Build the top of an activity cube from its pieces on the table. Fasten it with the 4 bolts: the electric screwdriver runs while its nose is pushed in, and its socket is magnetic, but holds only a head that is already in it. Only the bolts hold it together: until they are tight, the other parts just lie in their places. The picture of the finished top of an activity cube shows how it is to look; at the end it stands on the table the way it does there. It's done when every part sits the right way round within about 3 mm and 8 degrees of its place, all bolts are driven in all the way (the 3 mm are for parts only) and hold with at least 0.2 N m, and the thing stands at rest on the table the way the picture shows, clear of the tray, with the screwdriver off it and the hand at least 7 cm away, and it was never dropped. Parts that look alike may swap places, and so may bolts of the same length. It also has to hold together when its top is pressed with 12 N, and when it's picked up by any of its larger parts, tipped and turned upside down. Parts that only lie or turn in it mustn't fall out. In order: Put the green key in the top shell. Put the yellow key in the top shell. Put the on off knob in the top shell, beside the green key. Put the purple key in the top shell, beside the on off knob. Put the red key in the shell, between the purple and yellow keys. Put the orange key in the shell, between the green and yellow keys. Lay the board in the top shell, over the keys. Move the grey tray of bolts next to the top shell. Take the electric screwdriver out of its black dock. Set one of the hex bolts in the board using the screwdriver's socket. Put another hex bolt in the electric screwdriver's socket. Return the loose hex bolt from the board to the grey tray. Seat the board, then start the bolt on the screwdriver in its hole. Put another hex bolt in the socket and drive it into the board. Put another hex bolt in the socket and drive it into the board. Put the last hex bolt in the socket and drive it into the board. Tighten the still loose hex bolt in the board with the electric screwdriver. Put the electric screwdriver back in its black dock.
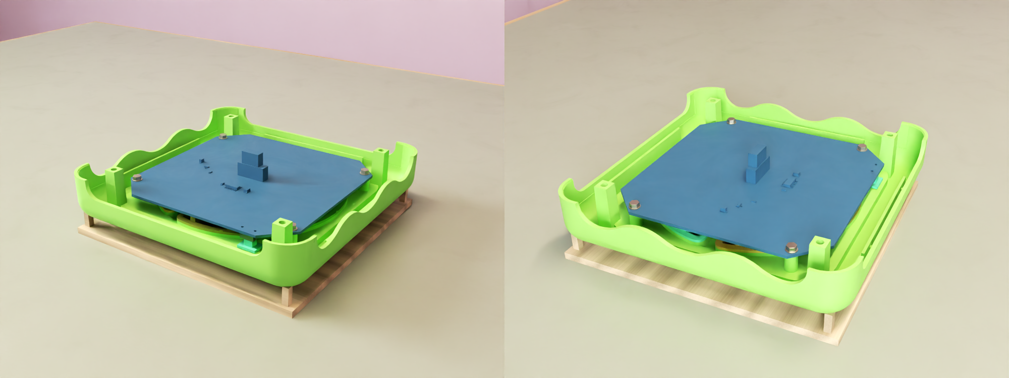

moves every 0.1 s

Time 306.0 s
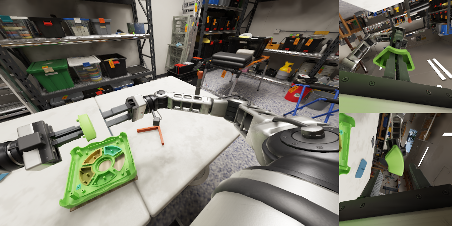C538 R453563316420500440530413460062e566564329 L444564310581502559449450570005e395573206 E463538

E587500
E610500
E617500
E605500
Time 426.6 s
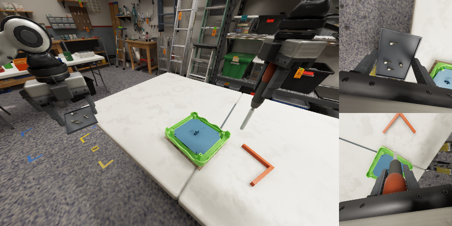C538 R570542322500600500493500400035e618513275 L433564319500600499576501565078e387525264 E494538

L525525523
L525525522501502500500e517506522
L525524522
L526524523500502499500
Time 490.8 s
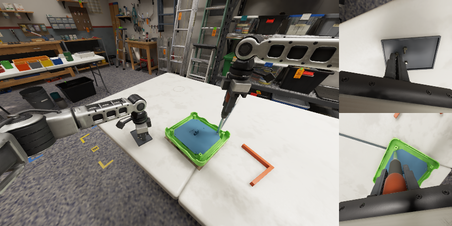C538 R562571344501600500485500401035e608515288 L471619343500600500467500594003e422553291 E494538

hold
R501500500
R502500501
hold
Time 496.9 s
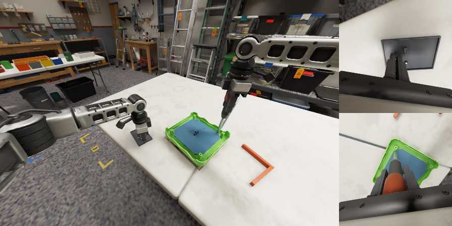C538 R563571344500600500485500401035e608515288 L471619343500600500467500594003e422553291 E494538

R499500499
R499500499
hold
R500500501
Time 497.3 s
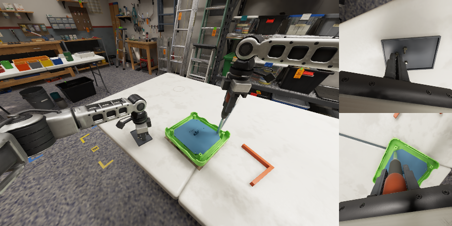C538 R562571343501600500485500401035e608515288 L471619343500600500467500594003e422553291 E494538

R501500503
hold
R500501501
hold
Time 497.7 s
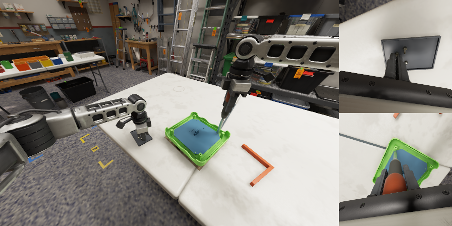C538 R563571344500600499485500401035e608515288 L471619343500600500467500594003e422553291 E494538

hold
hold
hold
hold
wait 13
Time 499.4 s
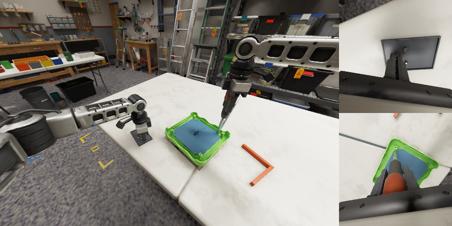C538 R563571344500600500485500401035e608515288 L471619343500600500467500594003e422553291 E494538

hold
R499501502
hold
R499500502
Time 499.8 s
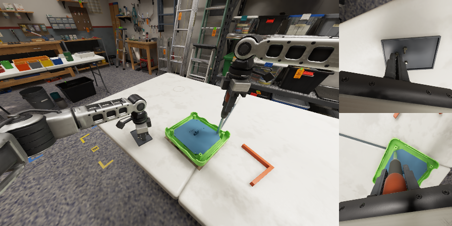C538 R562571344501600499485499401035e607515289 L471619343500600500467500594003e422553291 E494538

Re500497499
hold
R501500501
R503500500
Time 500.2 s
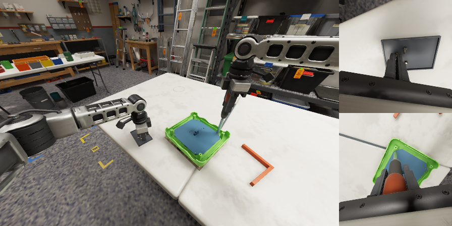C538 R563571344500600499485499401035e607514288 L471619343500600500467500594003e422553291 E494538

R503500500
hold
hold
R499501502
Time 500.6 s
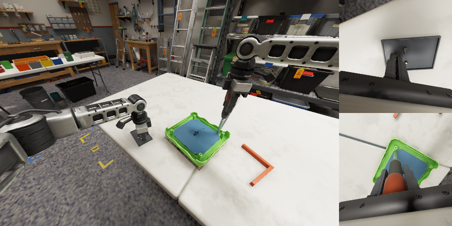C538 R563571344499600499485499401035e608515288 L471619343500600500467500594003e422553291 E494538

R498501502
hold
R500501501
hold
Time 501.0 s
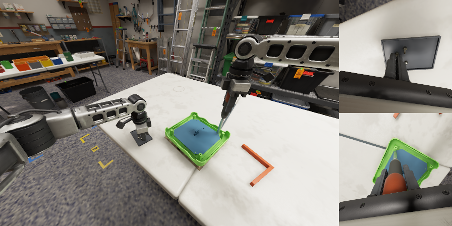C538 R562571344500600499485499401035e607514288 L471619343500600500467500594003e422553291 E494538

hold
hold
hold
hold
hold
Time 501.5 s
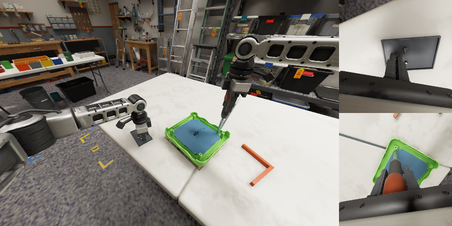C538 R563571344500600499485499401035e608514288 L471619343500600500467500594003e422553291 E494538

hold
hold
hold
hold
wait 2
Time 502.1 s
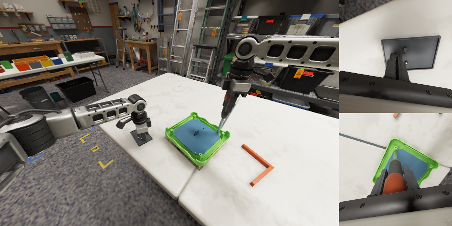C538 R563571344500600499485499401035e608514288 L471619343500600500467500594003e422553291 E494538

hold
hold
hold
hold
hold
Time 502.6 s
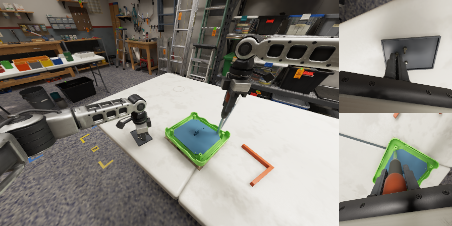C538 R563571344500600499485499401035e608514288 L471619343500600500467500594003e422553291 E494538

R499501501
hold
R500501501
R502501502
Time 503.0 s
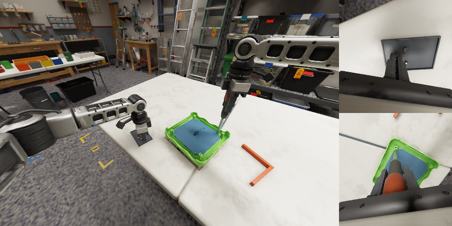C538 R562571344500600499486499401035e607514288 L471619343500600500467500594003e422553291 E494538

R503501502
R503500503
R503500503
hold
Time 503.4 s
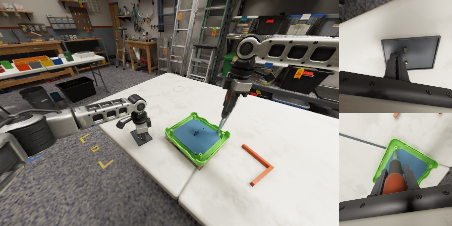C538 R563571344499600499486498401035e608515288 L471619343500600500467500594003e422553291 E494538

hold
R499500501
hold
R499501501
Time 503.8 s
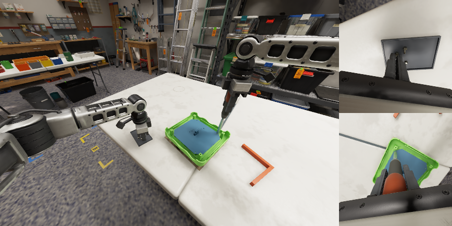C538 R563571344500600499485499401035e608515288 L471619343500600500467500594003e422553291 E494538

R501501502
hold
hold
hold
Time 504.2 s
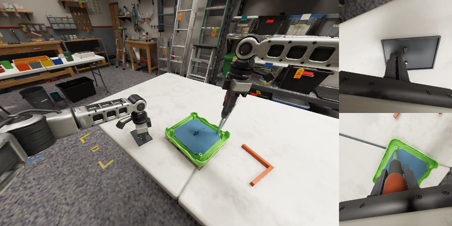C538 R563571344500600499485499401035e608515288 L471619343500600500467500594003e422553291 E494538

hold
hold
hold
hold
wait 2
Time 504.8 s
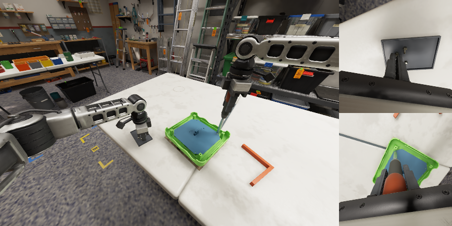C538 R563571344500600499485499401035e608515288 L471619343500600500467500594003e422553291 E494538

hold
hold
hold
hold
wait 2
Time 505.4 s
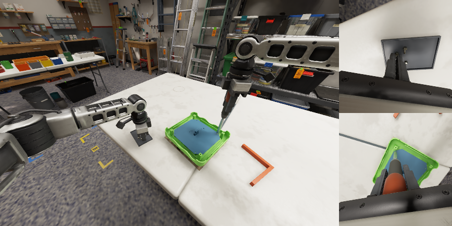C538 R563571344500600499485499401035e608515288 L471619343500600500467500594003e422553291 E494538

R501501501
hold
R501500501
hold
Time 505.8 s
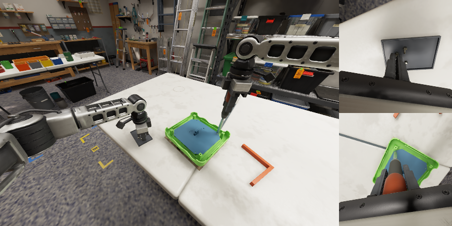C538 R563571344500600499485499401035e608515288 L471619343500600500467500594003e422553291 E494538

hold
R500500502
R499500503
R499500505
R499500505
